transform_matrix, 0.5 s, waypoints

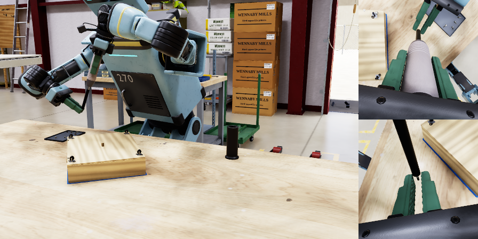R 407 -5 896, -40 69 -60, 87 50 0, 11. L 372 55 1049, 17 -30 -94, -72 -68 8, 34. Base. Camera 1254 1145 1168, -77 -60 -22, -61 79 -1
right matrix: -0.301 0.866 -0.400 0.407 0.518 0.501 0.694 -0.005 0.801 0.002 -0.599 0.896; gripper: 0.011
left matrix: 0.666 -0.725 0.175 0.372 -0.665 -0.684 -0.300 0.055 0.337 0.083 -0.938 1.049; gripper: 0.034
base: 0.000 0.000 0.000

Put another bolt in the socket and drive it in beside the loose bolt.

right matrix: -0.379 0.825 -0.420 0.411 0.479 0.563 0.674 -0.019 0.792 0.054 -0.608 0.890; gripper: 0.008
left matrix: 0.723 -0.669 0.173 0.381 -0.618 -0.738 -0.272 0.066 0.309 0.090 -0.947 1.057; gripper: 0.001
